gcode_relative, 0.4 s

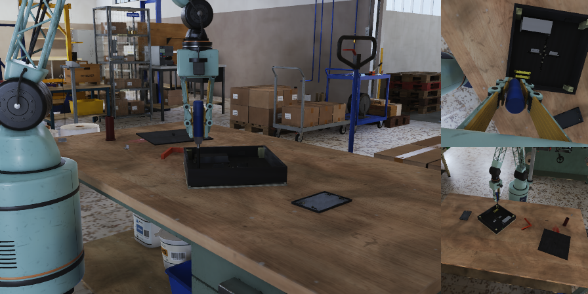R 223 -454 178, 1 0 -100, 28 -96 0, 31. Base. Camera -1076 -732 419, 96 15 -22, 16 -99 0

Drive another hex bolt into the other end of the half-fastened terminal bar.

G91 G1 X-1.0 Y-1.0 Z-1.1 A0.0 B0.0 C0.0 S0.1
